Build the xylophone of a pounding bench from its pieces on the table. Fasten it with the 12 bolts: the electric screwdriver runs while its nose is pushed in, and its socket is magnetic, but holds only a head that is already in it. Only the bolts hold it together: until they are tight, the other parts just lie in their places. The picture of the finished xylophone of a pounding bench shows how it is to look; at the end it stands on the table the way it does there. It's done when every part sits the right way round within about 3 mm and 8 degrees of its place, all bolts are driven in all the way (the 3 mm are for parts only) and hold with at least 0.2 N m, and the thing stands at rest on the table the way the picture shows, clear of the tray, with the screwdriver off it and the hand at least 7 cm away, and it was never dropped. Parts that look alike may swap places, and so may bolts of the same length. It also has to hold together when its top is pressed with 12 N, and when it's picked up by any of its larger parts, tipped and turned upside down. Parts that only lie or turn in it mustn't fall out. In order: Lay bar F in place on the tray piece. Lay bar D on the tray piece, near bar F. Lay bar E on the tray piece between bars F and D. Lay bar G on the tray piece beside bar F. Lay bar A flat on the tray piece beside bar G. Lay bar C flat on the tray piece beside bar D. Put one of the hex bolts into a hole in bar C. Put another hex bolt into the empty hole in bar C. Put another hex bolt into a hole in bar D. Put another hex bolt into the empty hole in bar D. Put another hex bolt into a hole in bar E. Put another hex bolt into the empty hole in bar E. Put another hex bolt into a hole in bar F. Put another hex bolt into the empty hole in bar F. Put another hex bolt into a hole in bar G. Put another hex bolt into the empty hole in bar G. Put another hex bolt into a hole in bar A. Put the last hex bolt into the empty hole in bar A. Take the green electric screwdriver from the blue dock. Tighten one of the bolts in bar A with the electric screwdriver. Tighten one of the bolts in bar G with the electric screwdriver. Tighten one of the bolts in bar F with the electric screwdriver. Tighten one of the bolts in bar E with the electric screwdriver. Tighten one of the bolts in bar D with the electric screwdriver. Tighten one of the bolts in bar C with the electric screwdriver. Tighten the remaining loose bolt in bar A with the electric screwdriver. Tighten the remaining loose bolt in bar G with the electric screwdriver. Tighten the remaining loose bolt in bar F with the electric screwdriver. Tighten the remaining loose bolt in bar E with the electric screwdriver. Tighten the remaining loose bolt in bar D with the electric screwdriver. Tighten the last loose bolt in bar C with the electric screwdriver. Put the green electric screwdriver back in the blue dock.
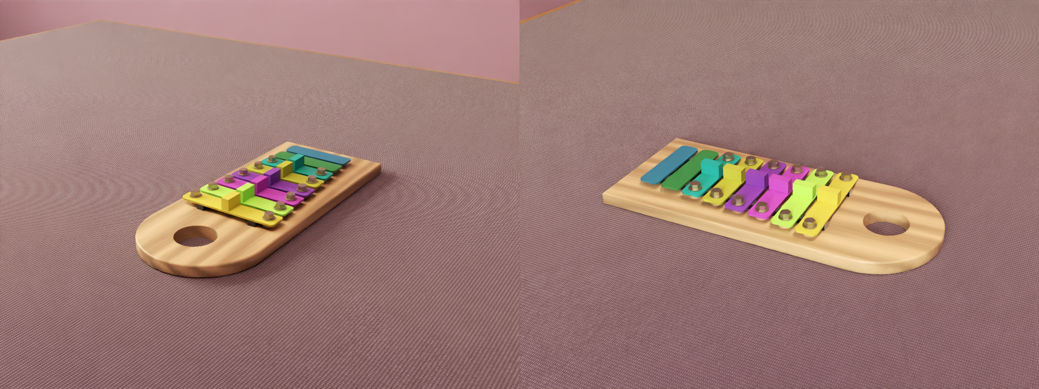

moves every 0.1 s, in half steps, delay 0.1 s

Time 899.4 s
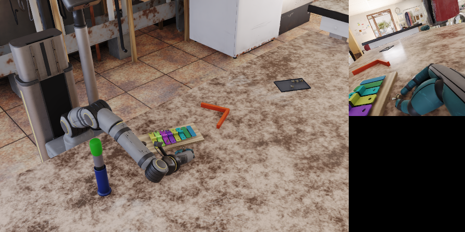C535 R502740530493544590600499508004t512527604i513551606m505536562e425700535

R498500508
R498498508
R497498505
R495498501500510500500
R490498501500520500500
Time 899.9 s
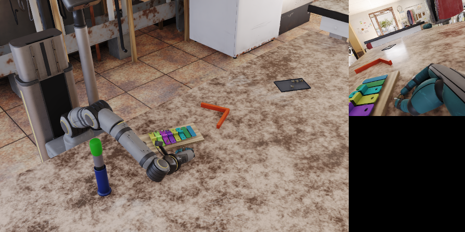C535 R502740531491544589600500510004t512527605i513551606m505536562e425699536

R486498501500530500500
R486496501500530500500
R488498500500522500500
R494498499
R500500500
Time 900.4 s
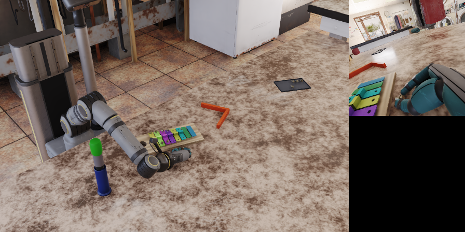C535 R500739531506544590600500493004t512527605i513551606m505536562e419691539

R503502499500502500500
hold
hold
hold
hold
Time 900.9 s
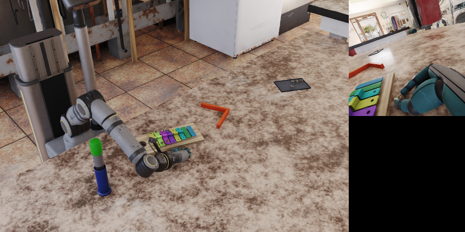C535 R501740531508544590600500491004t512527605i513551606m505536562e419691540

hold
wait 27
R498498499500504500500
R496498500500512500500
R493498500500520500500
R493500500500524500500
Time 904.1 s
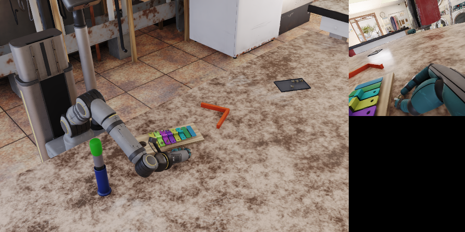C535 R501740531512544589599500487004t512527605i513551606m505536562e417689541

R493500500500522500500
hold
R493498500500512500500
R492496502500518500500
R492496502500520500500
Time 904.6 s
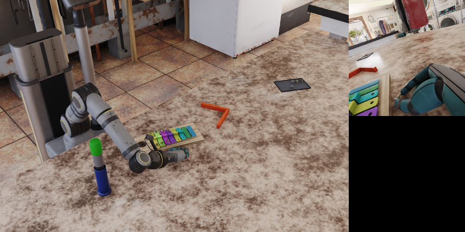C535 R500740531522544587597500476004t512527605i513551606m505536562e414686544

hold
hold
R501502498
hold
hold
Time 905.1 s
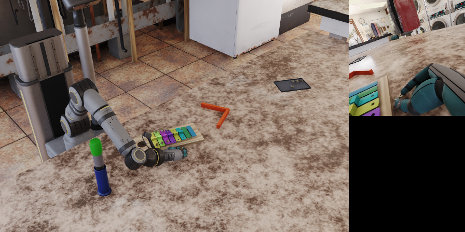C535 R499739531530544585594500467004t512527605i513551606m505536562e412683547

hold
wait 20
R500500500499502497500
R498500499496502488500
R498502499493502480500
hold
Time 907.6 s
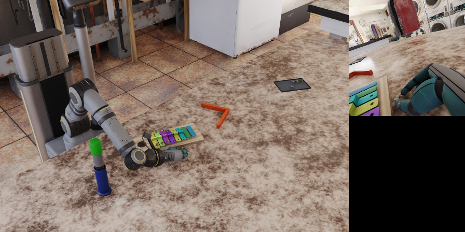C535 R499740531532544584594494467004t513527605i513551606m505536562e412683546

hold
hold
hold
Rt499502500i500498500
Rt499506500i501495500
Ri501494500
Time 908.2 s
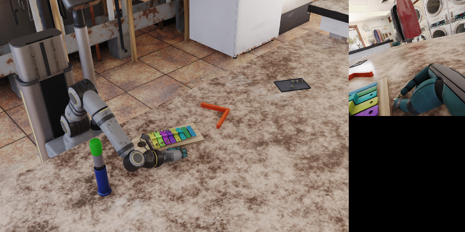C535 R499740531534543583594490466003t514527605i513550606m505536562e411683546

hold
Rt499503499i500497499m500500499
hold
Rm500500498
Ri500498499
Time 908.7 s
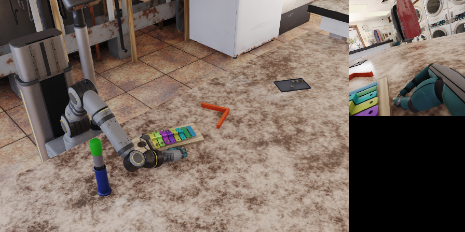C535 R499740531534543583594490466000t514529605i514548606m505536562e411683546

hold
hold
hold
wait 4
Rt498502499
hold
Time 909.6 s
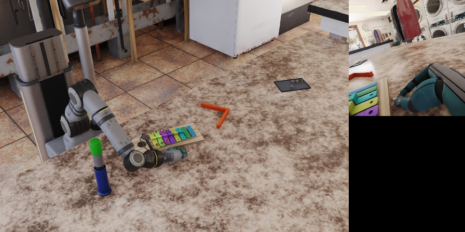C535 R499740531534543583594490466000t514529605i513548606m505537561e411683546

hold
hold
R500496500
R500492500493500503500
R500488500485502510500
R501486503475502515500t500503499
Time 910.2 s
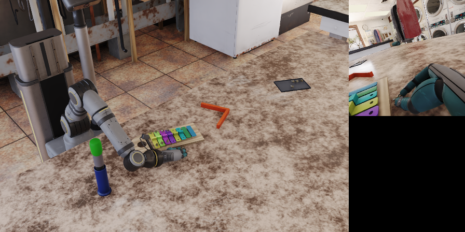C535 R499740531534545583594491467000t513529605i513548606m505537561e411682547

R501486503469504521500
R501484505464504525500
R501484503461504526500
R502484504458504524500
R501486503457502521500
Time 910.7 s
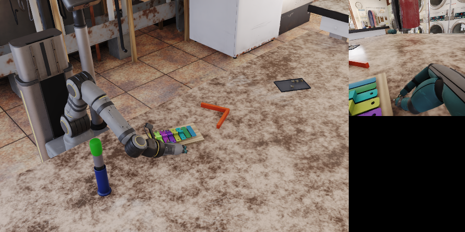C535 R499738532528565571594497466000t513530605i513548606m505537561e409678554

R501488505456502518500
R501490505456500516500
R501492505456500516500
R501492503456500516500
R502492504457500514500
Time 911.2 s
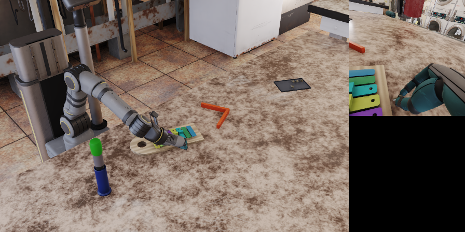C535 R499736532517588545594499466000t513530605i513548606m505537561e405675562

R502494504460500513500
R502496504468500511500
R501500503480500507500
R501504503489500503500
R501506503
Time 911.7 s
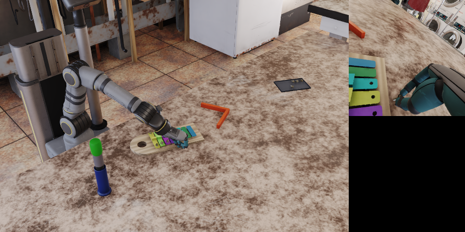C535 R500736532510597523594499466000t513530605i513548606m505537561e403674566

R501506503
hold
hold
hold
hold
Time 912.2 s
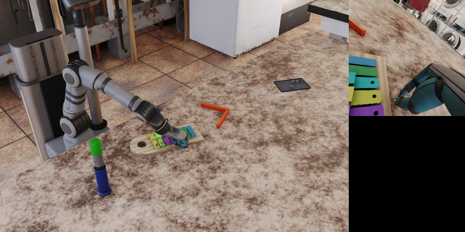C535 R500737533510597522594498466000t513530604i513548606m505537561e403674566

Rt501502500
hold
hold
hold
hold
hold
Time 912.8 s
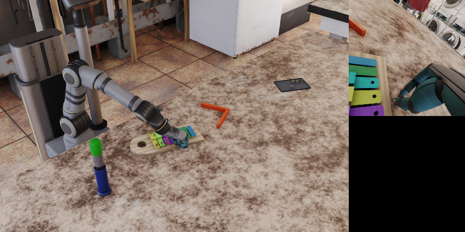C535 R500737533510597522594498466000t513530605i513548606m505537561e403674566

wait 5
R498502499
R498498499
R498492499
R498484499500502500500
R495476504500506500500
R490472508500510500500
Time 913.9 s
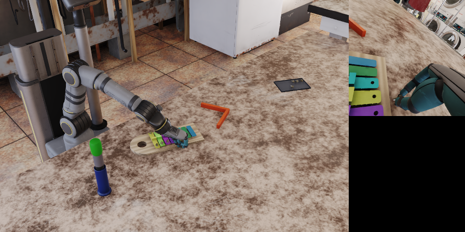C535 R499735533510597522594498465000t514530605i513548606m505537561e402673567

R482472515500516500500
R476474521500522500500
R470476526500528500500
R468480530500530500500
R467484527502528501500
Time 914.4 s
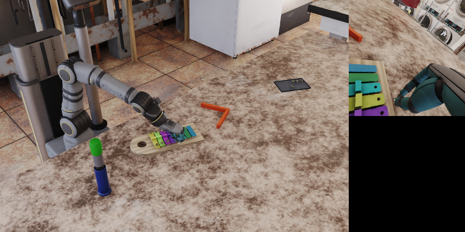C535 R496730536512597520589498455000t514530605i513548606m505537561e397672571

R472488523502524501500
R479492515500518500500
R487496511500512500500
hold
hold
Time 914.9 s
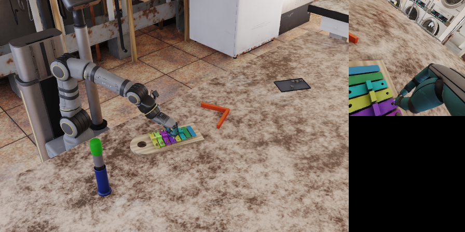C535 R491728541516597518581498441000t514530605i513548606m505537561e389671576

hold
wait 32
R499502497
R499506497498502499500
R498510496
R498512496
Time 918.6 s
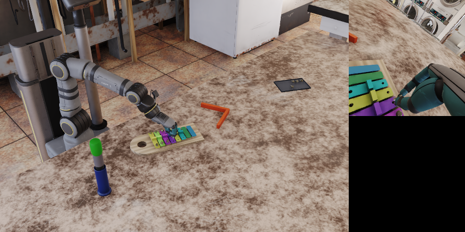C535 R491729541516597518580498440000t514530605i513548606m505537561e389671576

R498512496499502497500
R498512496
R499510497
R499506497
R499504497
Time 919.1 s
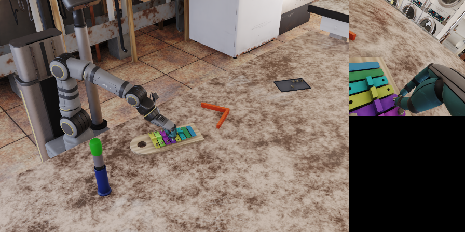C535 R490731540517597517579497439000t514530605i513548606m505537561e389671576

hold
R498502496
R498502496499500502500
R499502497496500502500
R500500500491500507500
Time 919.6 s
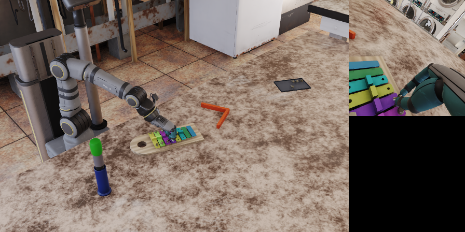C535 R490732540517597517579497439000t514530605i513548606m505537561e389671576

R502500504483500513500
R505498508474500520500
R507498509468500523500
R508498510465500523500
R509498508465500523500
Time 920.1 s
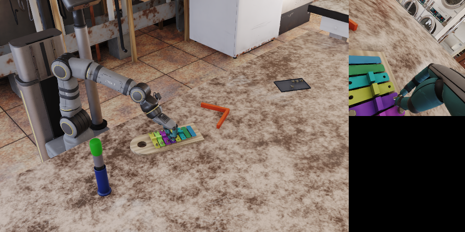C535 R490732541507600505580497440000t514530605i513548606m505537561e391671576

R511500509467500524500
R509500508468500523500
R507500509473500519500
R504500505481500512500
hold
